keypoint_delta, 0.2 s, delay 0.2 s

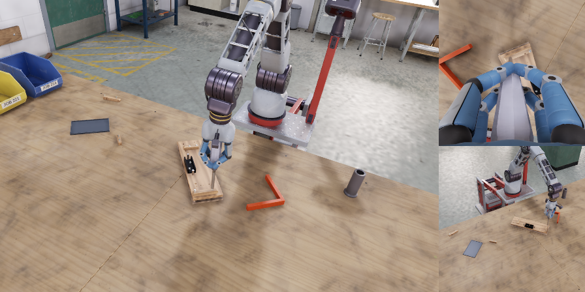R 41 604 738, -1 100 2, -100 -1 9, 0, tips 21 -2 144, 18 8 145, -18 3 145, -18 -6 144. Base. Camera 764, 5 59 80, 100 -9 0

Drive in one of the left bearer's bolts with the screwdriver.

R500499502501500499501500499t497522485i500465476m500466474r500534477 B500500500
